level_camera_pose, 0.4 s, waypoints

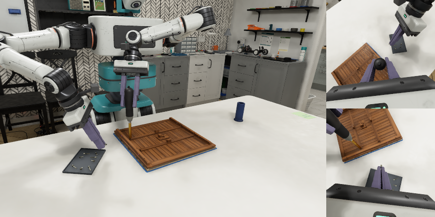R -205 397 685, 38 91 18, 6 17 -98, 2. L -121 285 796, -3 88 -48, -100 1 7, 34. Base. Camera 457, 1 35 94, 100 -3 0
R449599421538591518506517402002 L470571449497588452400501507034 B500500500

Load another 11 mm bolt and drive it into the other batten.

R466594430574557535533515407000 L470572449497588452400500507000
